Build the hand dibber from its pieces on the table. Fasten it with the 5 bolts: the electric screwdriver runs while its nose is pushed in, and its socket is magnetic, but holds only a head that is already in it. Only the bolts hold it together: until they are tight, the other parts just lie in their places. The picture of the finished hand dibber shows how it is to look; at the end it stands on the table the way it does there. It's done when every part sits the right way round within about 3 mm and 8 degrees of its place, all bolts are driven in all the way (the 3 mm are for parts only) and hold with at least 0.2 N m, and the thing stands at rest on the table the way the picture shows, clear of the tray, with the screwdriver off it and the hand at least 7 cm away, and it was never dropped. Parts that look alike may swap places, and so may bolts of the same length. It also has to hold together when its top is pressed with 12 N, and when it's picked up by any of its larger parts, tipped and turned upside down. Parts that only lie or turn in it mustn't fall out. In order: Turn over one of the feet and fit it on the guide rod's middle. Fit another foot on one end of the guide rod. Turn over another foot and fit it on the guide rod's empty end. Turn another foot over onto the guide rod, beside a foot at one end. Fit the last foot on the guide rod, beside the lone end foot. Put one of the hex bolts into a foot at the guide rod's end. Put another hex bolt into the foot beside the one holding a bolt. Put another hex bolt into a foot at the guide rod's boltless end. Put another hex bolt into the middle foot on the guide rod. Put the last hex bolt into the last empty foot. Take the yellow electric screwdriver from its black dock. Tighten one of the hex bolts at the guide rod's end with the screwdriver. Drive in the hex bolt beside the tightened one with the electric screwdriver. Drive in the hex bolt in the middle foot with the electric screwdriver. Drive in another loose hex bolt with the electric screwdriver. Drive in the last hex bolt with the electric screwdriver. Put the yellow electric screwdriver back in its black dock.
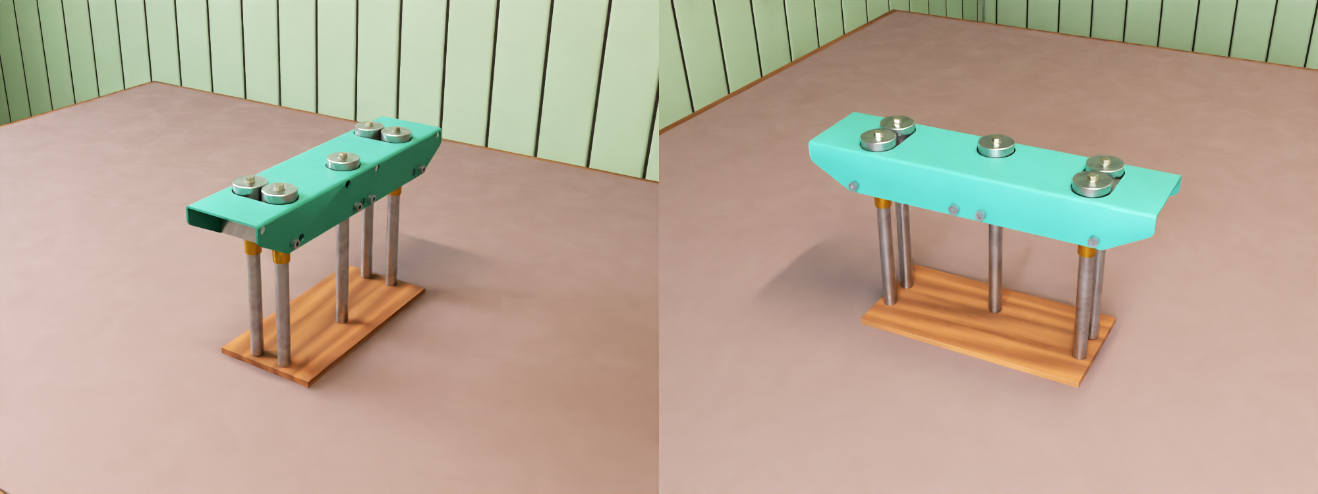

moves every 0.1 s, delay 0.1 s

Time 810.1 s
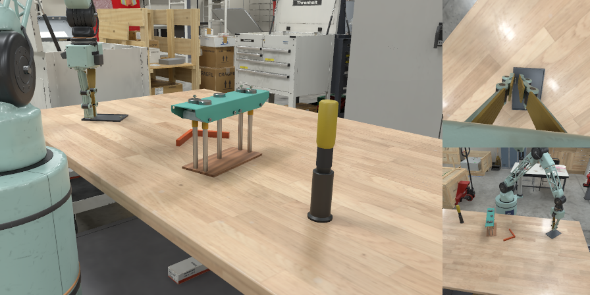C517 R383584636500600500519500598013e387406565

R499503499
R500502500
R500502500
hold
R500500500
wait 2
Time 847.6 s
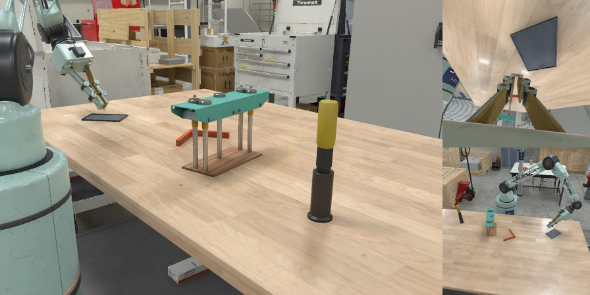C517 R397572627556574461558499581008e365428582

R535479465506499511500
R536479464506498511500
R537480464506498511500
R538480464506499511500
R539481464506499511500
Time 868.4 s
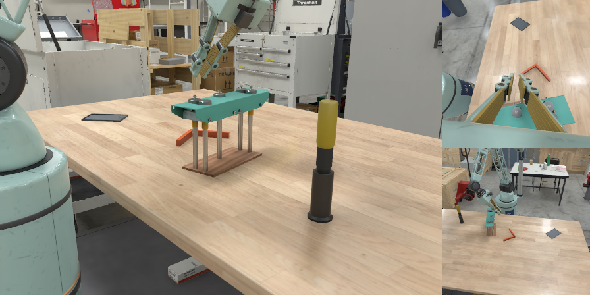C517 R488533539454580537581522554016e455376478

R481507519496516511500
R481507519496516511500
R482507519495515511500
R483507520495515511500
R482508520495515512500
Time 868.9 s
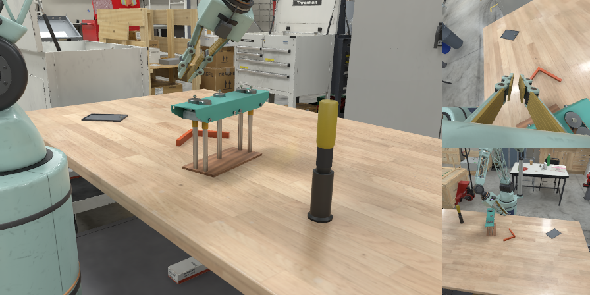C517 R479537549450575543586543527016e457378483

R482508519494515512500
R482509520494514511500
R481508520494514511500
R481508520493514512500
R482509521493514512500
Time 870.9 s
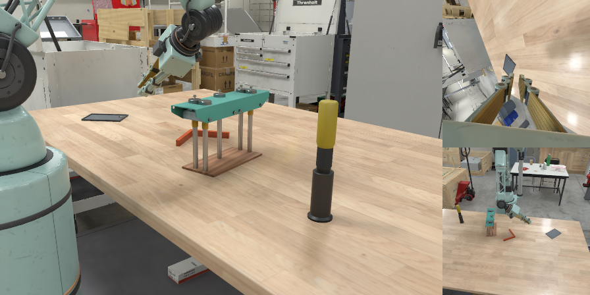C517 R441556597443561555505569428016e461393520

R482511525491513510500
R482512525490513510500
R483513525490513511500
R483512525491513510500
R483514526491513510500
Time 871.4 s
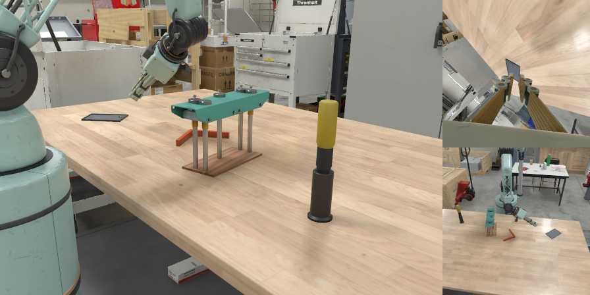C517 R432562610444561557475553419016e457398533

R482513526491514510500
R483514526490514510500
R483514526490514510500
R484515526491514510500
R483516526491514510500
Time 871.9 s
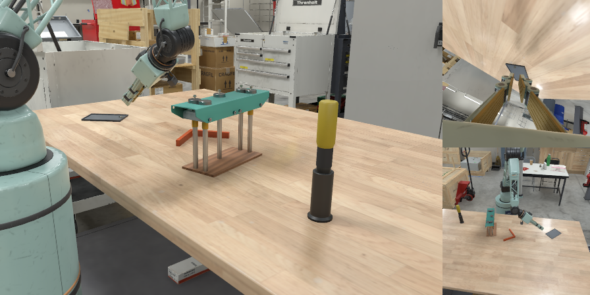C517 R423569624446561558447530420016e451404545

R483516525491514510500
R484515524492513509500
R486516522492512509500
R488514518494510507500
R492511513496508505500
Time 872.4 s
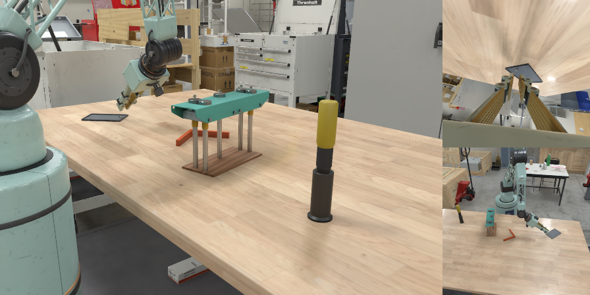C517 R415577637448561560428506431016e445411557

R495508508497505503500
R497507505498503502500
hold
hold
R500500500
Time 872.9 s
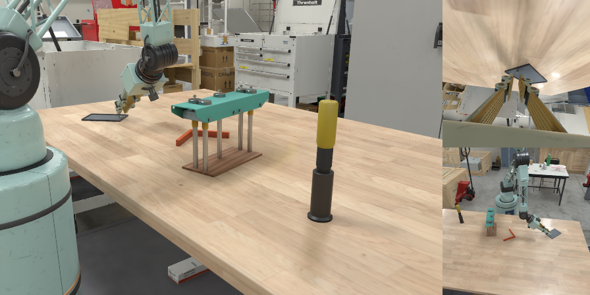C517 R413581640449561561423500436016e443415562

hold
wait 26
R500500500500500500491
R500502499
R500504499
R500504499
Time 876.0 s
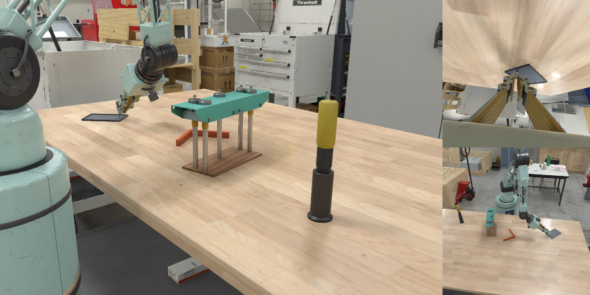C517 R413581640449561561423500436004e443415562

R500504499
R500504499
R500504500
R500504500
R500503500
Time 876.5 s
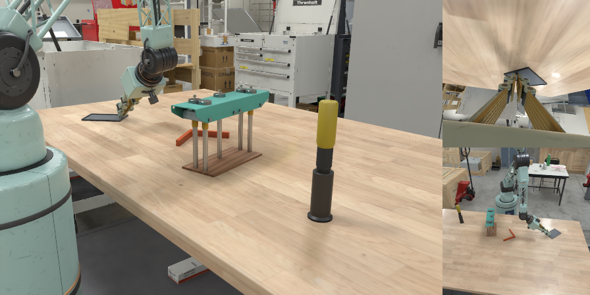C517 R413583639449561561423500436004e444417563

R499503501
hold
R499501502
R499500502
R498500503
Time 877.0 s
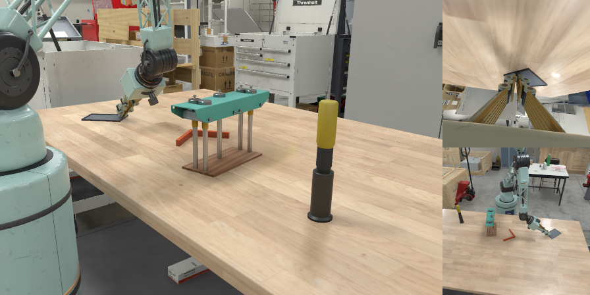C517 R412584640449561561423500436004e444418564

R497500503
R497501503
R498500503500500500497
R498500503
R497500503500500500505
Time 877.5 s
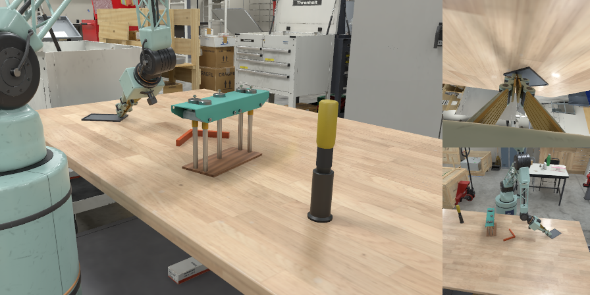C517 R411584641449561561423500436000e443418565

R497500503
R498500502
R498500502
R498500503
R497500503
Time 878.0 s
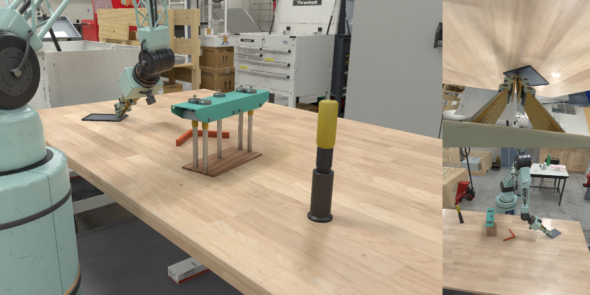C517 R410584643449561561423500436003e441418566

R498500502500500500513
hold
R500498500
R500497500
R500497500
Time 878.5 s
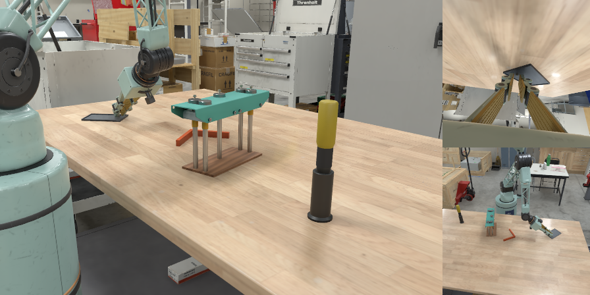C517 R409584644449561561423500436016e441418566

R499498500
R499498500
hold
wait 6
R500499500
hold
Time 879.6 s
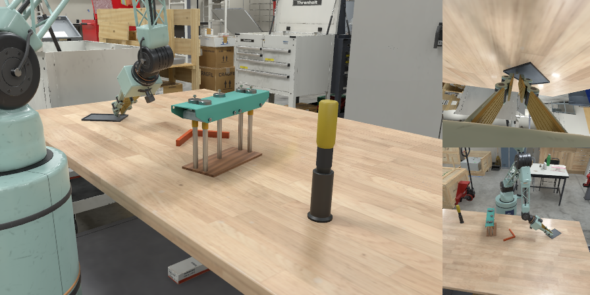C517 R409583644449561561423500436016e440417565

R500500500
hold
hold
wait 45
R499502501
R499504501500499500500
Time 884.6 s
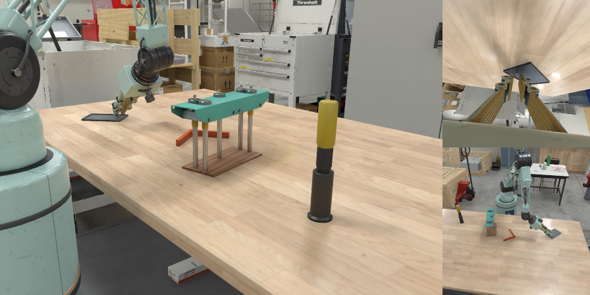C517 R409583644449561561423500436016e440417565

R499504501
R500503501
R499503500
R500503500
R500502500
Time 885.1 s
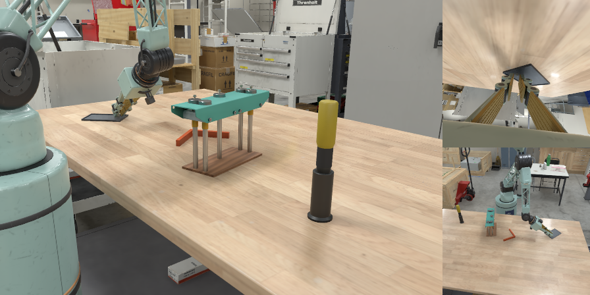C517 R409585644449561560424500435016e440418567

hold
R500502500
hold
R500500500
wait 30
R500500500500500500492
R500500500500500500492
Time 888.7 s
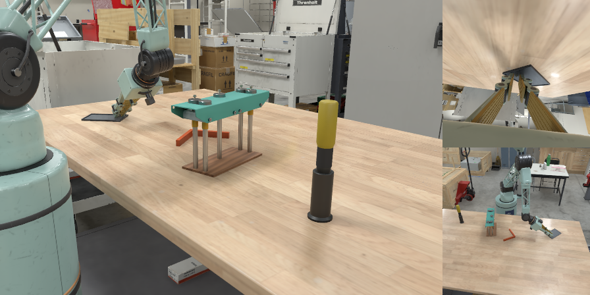C517 R409585644449561560424500435016e441419567

R500500500500500500492
hold
hold
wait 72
R500495499
R501487497499501499500
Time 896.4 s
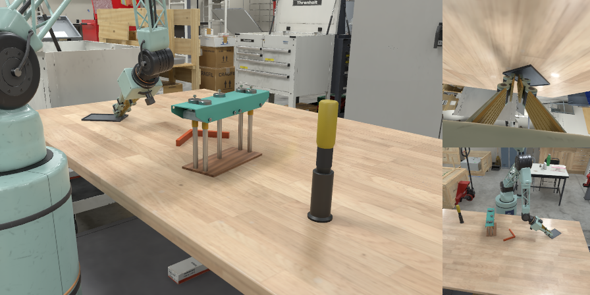C517 R409585644449561560424500435008e441419567

R507479487497503497500
R514474474494507495500
R520473463492510494500
R522474458490511493500
R524476457489512493500
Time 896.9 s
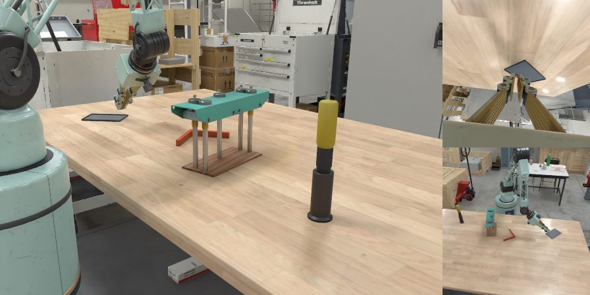C517 R414575634458568560418500443008e436404553

R525476456488512493500
R525476456487512493500
R525476455486512493500
R523479458487511494500
R520483464488510495500
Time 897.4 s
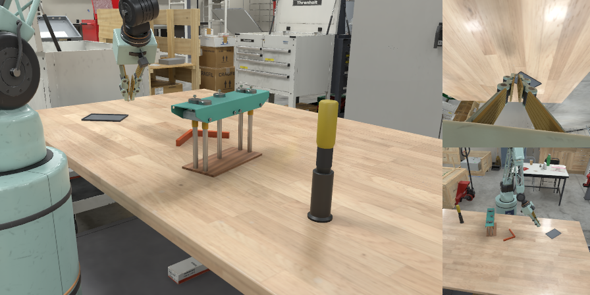C517 R426562611478582553408500462008e426383526

R518487469489509496500
R516488473490508497500
R516490476491507497500
R513492479492506498500
R512492480493506498500
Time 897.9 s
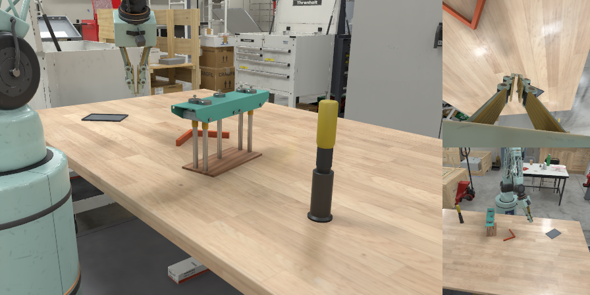C517 R435553595490590541403499477008e419373508

R512492481493506498500
R512492480493506498500
R514492479492506498500
R515492476491507498500
R518490473490508499500
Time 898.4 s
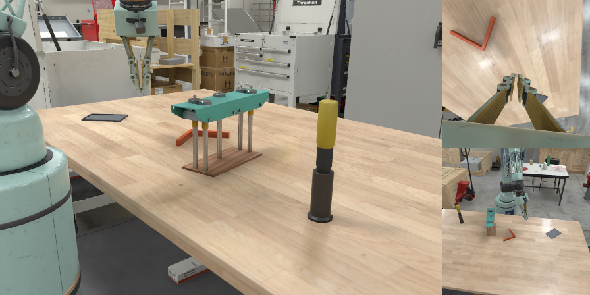C517 R441548584495595532401499487008e415370499

R522488468489509499500
R526486463487511499500
R529484459486512499500
R531483456485513499500
R532483454484513500500
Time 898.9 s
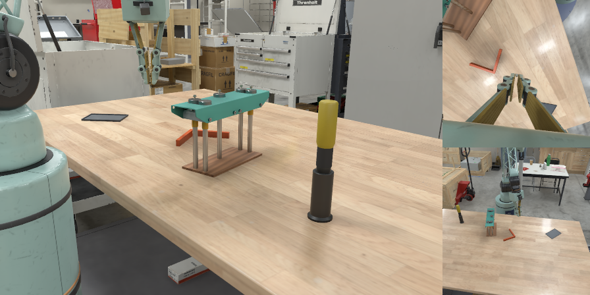C517 R452541566499599515400498505008e414367489

R532484455483513500500
R533487455483513501500
R532488455483513502500
R533490455484513502500
R532491456484513503500
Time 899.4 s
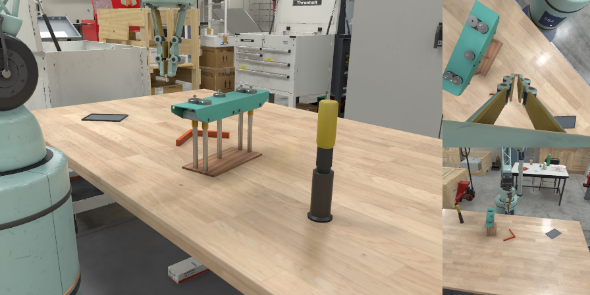C517 R468533542495600492404497529008e418366484

R532492455484513504500
R534494454484513504500
R534497453484512505500
R532500455485511505500
R529506461487510505500
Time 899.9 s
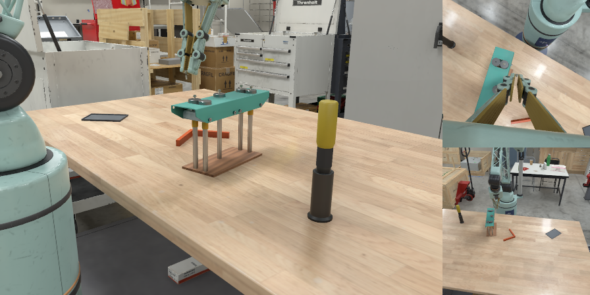C517 R485529518481594473414497551008e433370486

R524510467489508504500
R517513477491505503500
R510512485494503501500
R505511492496501500500
R503509496
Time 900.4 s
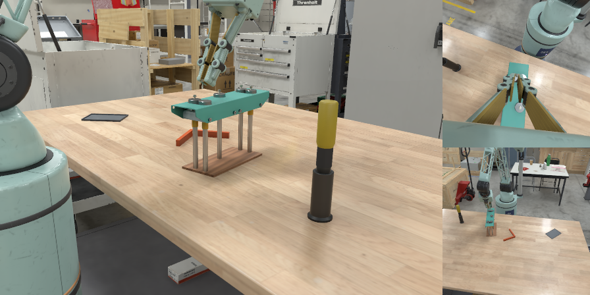C517 R495533503468588464423498563008e450376489

R502507499
R501504499499500499500
R500503500
R500502500
hold
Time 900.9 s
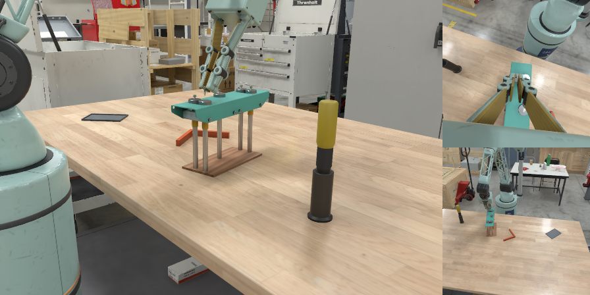C517 R496537502468587462423499564008e453378491

hold
hold
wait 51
R500502500
R501504500
R501505499
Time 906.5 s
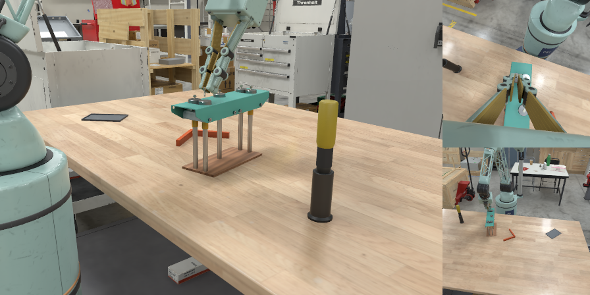C517 R496537502469587462423500563008e453378491

R500505499
R500504499
R500504500
hold
R501501501
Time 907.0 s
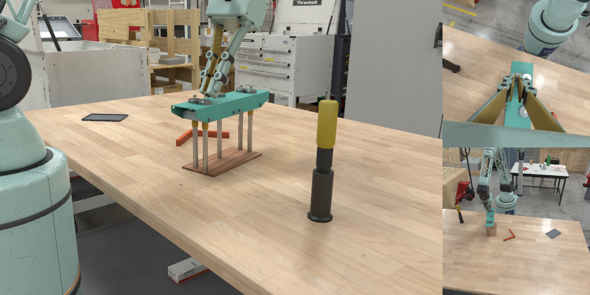C517 R496540502468587462423499563008e455379492

R500501500
hold
R500500500
hold
hold
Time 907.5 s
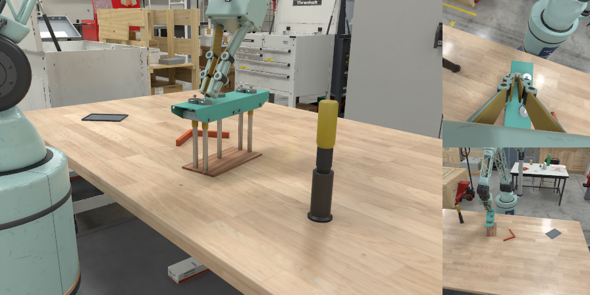C517 R496540502469587462423500563008e455379492

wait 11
R500500499
hold
hold
R500501500
hold
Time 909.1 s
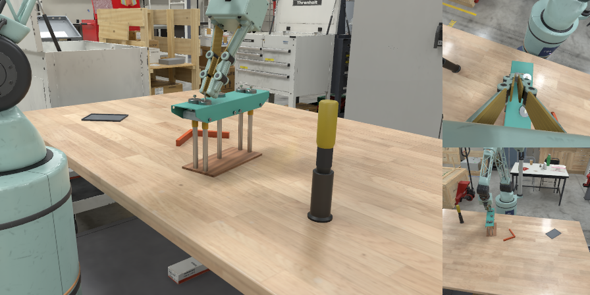C517 R496540502469587463423499563008e455379491

R499501501
R499502500
hold
hold
R499500499
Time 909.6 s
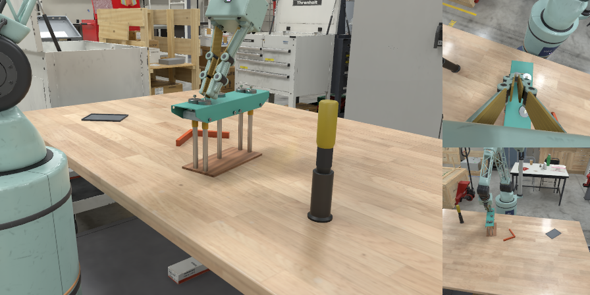C517 R496540502469587462423500563008e455379492

R500500498
hold
R501500499
hold
R500501500
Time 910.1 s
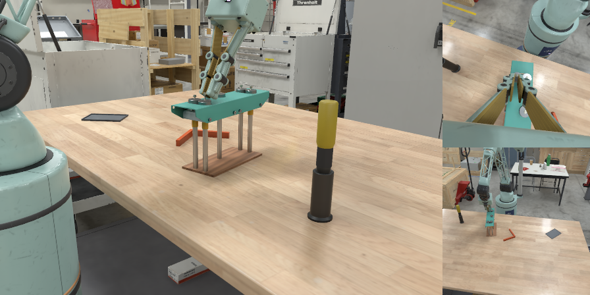C517 R496540502469587463423499563008e455379491

hold
R500501500
R500501500
R500502500
R500502499
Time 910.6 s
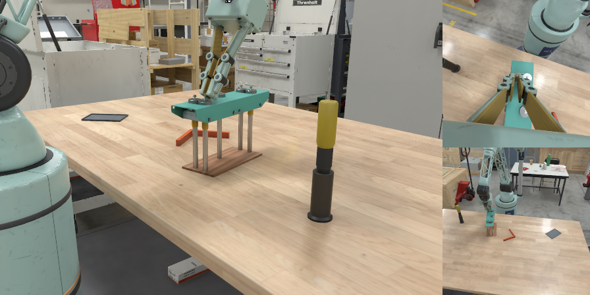C517 R496541502469587462423499563008e455379492

R500502499
R500502500
hold
hold
hold
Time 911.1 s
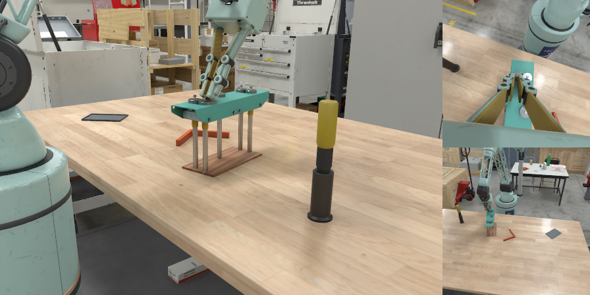C517 R496542502469587462423499563008e456380492

hold
hold
R500500499500500500508
hold
hold
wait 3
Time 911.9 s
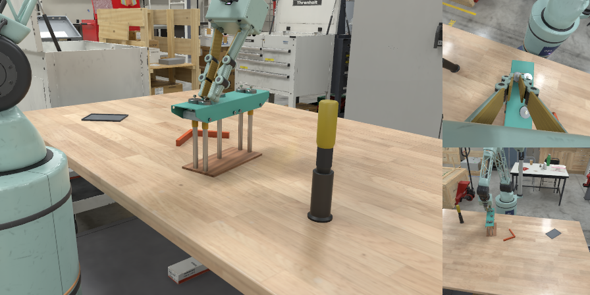C517 R496542501469587463423499564016e456380492

hold
hold
hold
hold
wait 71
R500498500500500500538
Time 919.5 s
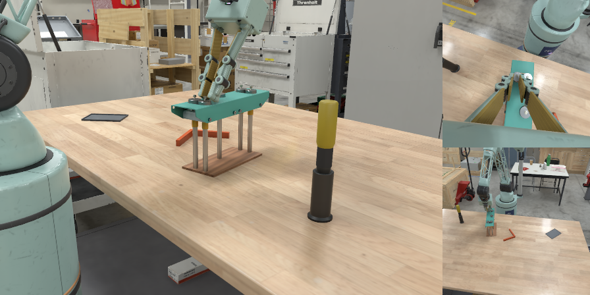C517 R496542501469587462423499563016e456380492

R500490500
R503481496501498499500
R514476484503494497500
R525476471505490496500
R532479463507487496500
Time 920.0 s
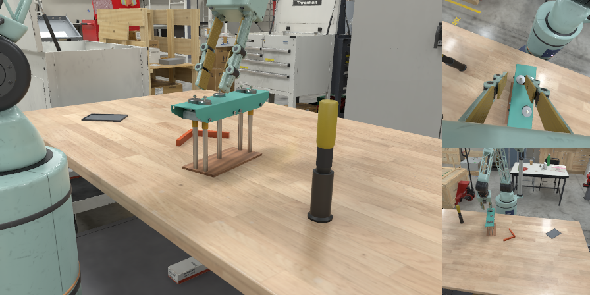C517 R500534497473589464419500559054e451376487

R534481461508486495500
R535483460508485495500
R535484459507485495500
R537486458507485495500
R537488458507485495500
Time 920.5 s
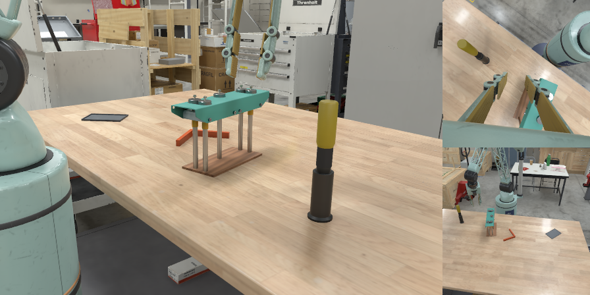C517 R518524476487596474407497537054e441370470

R537489458508485495500
R537491458508485495500
R537492457508485496500
R537495458507485497500
R535500459507486498500
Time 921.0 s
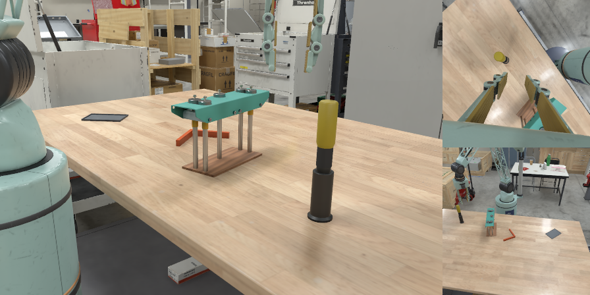C517 R537519454497599490401498510054e440369457

R532505463507488498500
R525509472505491498500
R516512482502494498500
R508512491500497498500
R504509496
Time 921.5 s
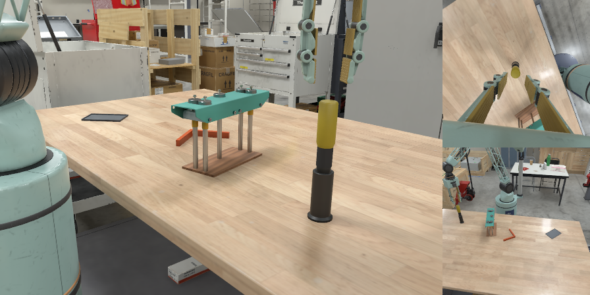C517 R549522439499600501400499493054e451372447

R501504499499499499500
hold
hold
hold
hold
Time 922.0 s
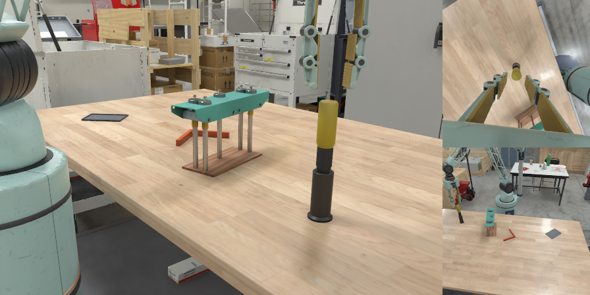C517 R550524438500600500400500491054e453373447

hold
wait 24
R500504500
R500513499
R500522498
R500527498
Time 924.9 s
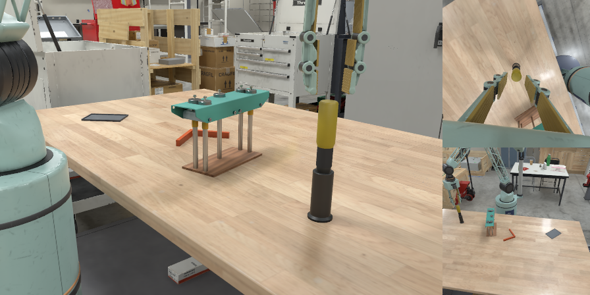C517 R550527438500600500400500491054e454374447

R500528499
R500529500
R500527500
R500523500
R499517500
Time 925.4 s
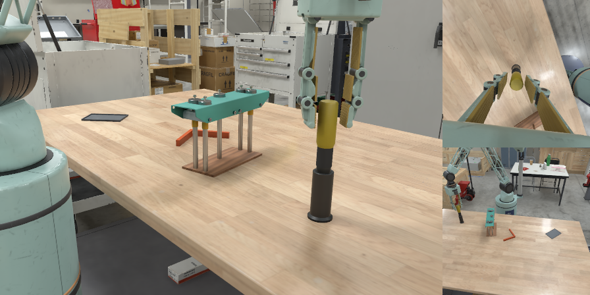C517 R550542437499600500400499492054e463378446

R500512501
R500508500
R500505500
R500504500
R500503500
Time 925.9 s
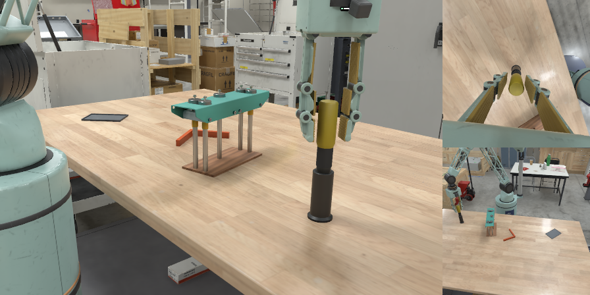C517 R550547437500600500400500492054e466379445

hold
hold
R500500500500500500460
R500500500500500500460
R500500500500500500460
R500500500500500500460
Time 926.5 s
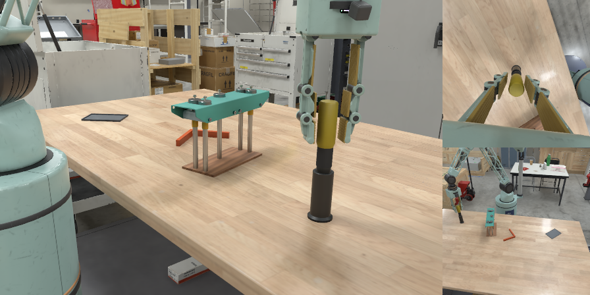C517 R550548437500600500400500492045e467380445

R500500500500500500462
hold
hold
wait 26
R500493500
R500485500
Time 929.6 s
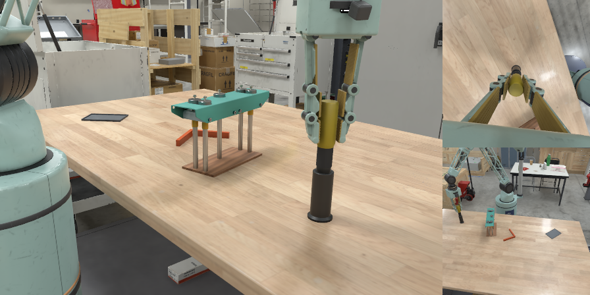C517 R550548437500600500400500492034e467380445

R500475500
R501470500
R500467501
R500468501
R500469500
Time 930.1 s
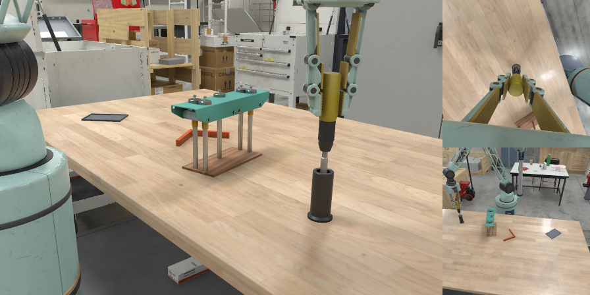C517 R550534438500600500400500492034e459376446

R501469500
R500467500
R500467500
R500471499
R501478500
